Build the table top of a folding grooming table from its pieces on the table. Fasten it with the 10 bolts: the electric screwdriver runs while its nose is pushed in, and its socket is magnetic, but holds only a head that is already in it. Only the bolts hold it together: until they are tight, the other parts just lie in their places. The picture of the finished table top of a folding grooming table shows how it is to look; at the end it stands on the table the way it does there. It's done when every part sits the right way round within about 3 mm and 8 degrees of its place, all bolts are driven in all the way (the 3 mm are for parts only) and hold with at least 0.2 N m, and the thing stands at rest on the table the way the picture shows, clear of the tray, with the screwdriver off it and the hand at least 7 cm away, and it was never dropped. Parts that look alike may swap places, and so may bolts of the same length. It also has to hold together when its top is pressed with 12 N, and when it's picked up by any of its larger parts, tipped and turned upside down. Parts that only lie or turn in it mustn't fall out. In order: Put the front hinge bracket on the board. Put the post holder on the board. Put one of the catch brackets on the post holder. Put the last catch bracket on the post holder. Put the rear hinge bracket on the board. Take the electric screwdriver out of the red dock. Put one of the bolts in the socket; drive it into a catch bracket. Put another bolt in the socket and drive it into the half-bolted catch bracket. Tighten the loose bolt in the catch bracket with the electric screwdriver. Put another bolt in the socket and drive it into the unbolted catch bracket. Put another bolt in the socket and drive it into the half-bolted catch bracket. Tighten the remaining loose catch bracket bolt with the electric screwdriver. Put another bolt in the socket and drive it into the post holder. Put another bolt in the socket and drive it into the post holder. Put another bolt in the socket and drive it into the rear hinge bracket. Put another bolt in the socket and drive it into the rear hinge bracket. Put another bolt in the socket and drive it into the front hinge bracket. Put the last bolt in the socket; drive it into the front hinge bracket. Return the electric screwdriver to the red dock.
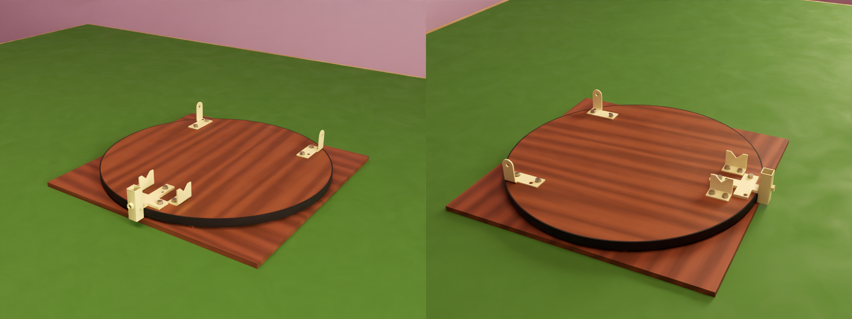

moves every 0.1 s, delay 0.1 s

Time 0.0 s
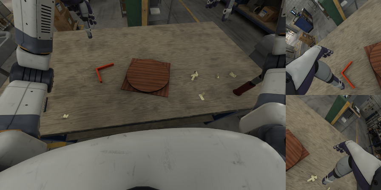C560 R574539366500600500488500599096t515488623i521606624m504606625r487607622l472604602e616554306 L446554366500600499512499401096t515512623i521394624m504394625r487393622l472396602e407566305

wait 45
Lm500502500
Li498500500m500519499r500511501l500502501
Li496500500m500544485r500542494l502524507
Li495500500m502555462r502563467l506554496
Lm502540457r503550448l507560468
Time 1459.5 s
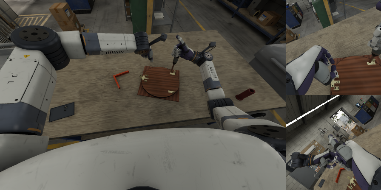C560 R545591374409490459461483591000t568594580i521536565m505532559r489529556l472536567e595608291 L517606377534594504513499401000t518463606i519444608m506457574r490460566l479461560e430545315

hold
hold
hold
hold
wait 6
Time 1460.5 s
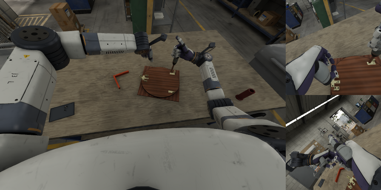C560 R545591374409490459461483590000t568594580i521536565m505532559r489529556l472536567e595608291 L517606377534594504513499401000t518463606i519444608m506457574r490460566l479461560e430545315

hold
hold
hold
hold
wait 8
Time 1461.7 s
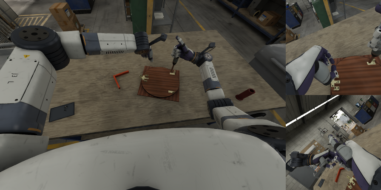C560 R545591374409490459461483590000t568594580i521536565m505532559r489529556l472536567e595608291 L517606377534594504513499401000t518463606i519444608m506457574r490460566l479461560e430545315

hold
hold
hold
hold
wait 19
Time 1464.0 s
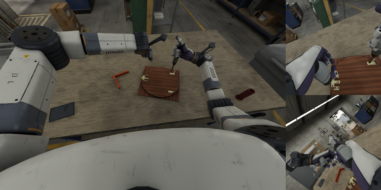C560 R545591374409490459461483590000t568594580i521536565m505532559r489529556l472536567e595608291 L517606377534594504513499401000t518463606i519444608m506457574r490460566l479461560e430545315

hold
hold
hold
hold
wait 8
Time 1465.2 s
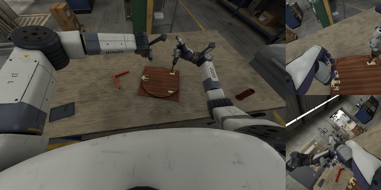C560 R545591374409490459461483590000t568594580i521536565m505532559r489529556l472536567e595608291 L517606377534594504513499401000t518463606i519444608m506457574r490460566l479461560e430545315

hold
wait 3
R500501500
R500502501
R500503502
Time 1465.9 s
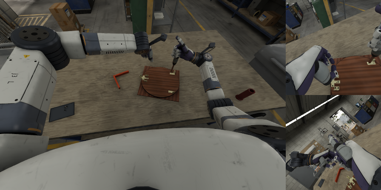C560 R545591375409490459461483590000t568594580i521536565m505532559r489529556l472536567e595608291 L517606377534594504513499401000t518463606i519444608m506457574r490460566l479461560e430545315

R500504501
R500504500
R500504499
hold
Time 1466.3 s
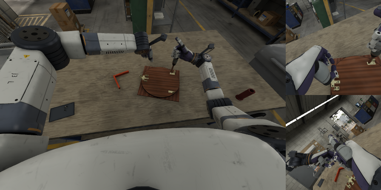C560 R545593375409490459461483590000t568594580i521536565m505532559r489529556l472536567e594608291 L517606377534594504513499401000t518463606i519444608m506457574r490460566l479461560e430545315

R499501500
hold
hold
hold
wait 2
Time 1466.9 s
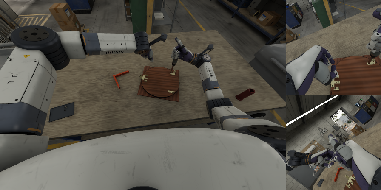C560 R545594375409490459461483590000t568594580i521536565m505532559r489529556l472536567e594608291 L517606377534594504513499401000t518463606i519444608m506457574r490460566l479461560e430545315

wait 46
R501500499
hold
R500501500
R500501500
R500501500
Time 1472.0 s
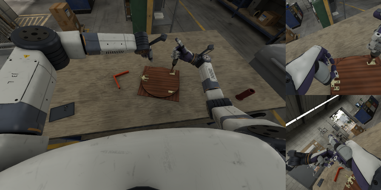C560 R545594375409490459461483590000t568594580i521536565m505532559r489529556l472536567e594608291 L517606377534594504513499401000t518463606i519444608m506457574r490460566l479461560e430545315

R500501500
hold
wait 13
R500501500
R500502500
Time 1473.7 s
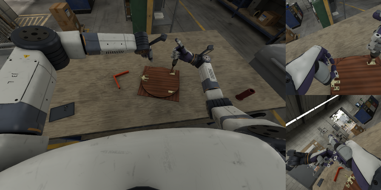C560 R545595375409490459461483590000t568594580i521536565m505532559r489529556l472536567e594608292 L517606377534594504513499401000t518463606i519444608m506457574r490460566l479461560e430545315

R500503500
hold
hold
R500502500
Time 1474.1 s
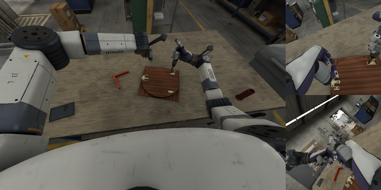C560 R545595375409490459461483590000t568594580i521536565m505532559r489529556l472536567e593609292 L517606377534594504513499401000t518463606i519444608m506457574r490460566l479461560e430545315

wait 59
R501500500
R500499500
hold
R500499500
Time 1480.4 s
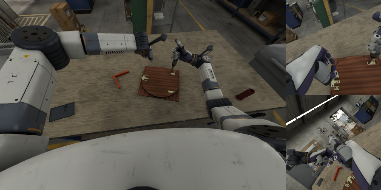C560 R545595375409491459461483590000t568594580i521536565m505532559r489529556l472536567e594609292 L517606377534594504513499401000t518463606i519444608m506457574r490460566l479461560e430545315

hold
R500500499
R500501499
hold
R500501500
hold
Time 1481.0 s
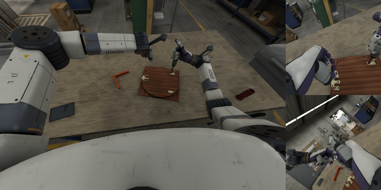C560 R545595375409491459461483590000t568594580i521536565m505532559r489529556l472536567e593609291 L517606377534594504513499401000t518463606i519444608m506457574r490460566l479461560e430545315

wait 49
R501502500
R501504500
R501505500
R500505501
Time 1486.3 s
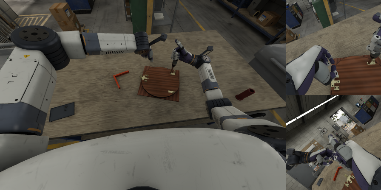C560 R545596375409491459461482590000t568594580i521536565m505532559r489529556l472536567e593609292 L517606377534594504513499401000t518463606i519444608m506457574r490460566l479461560e430545315

R500505501
R500506501
hold
hold
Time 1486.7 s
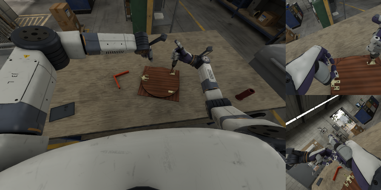C560 R545597375409491459461482590000t568594580i521536565m506532559r489529556l472536567e593609292 L517606378534594504513500401000t518463606i519444608m506457574r490460566l479461560e430545315

R501505502
hold
hold
hold
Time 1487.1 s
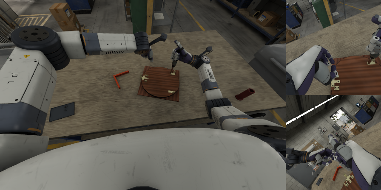C560 R545597375409492459461482590000t568594580i521536565m506532559r489529556l472536567e593609292 L517606378534594504513500401000t518463606i519444608m506457574r490460566l479461560e430545315

hold
hold
R501505501
hold
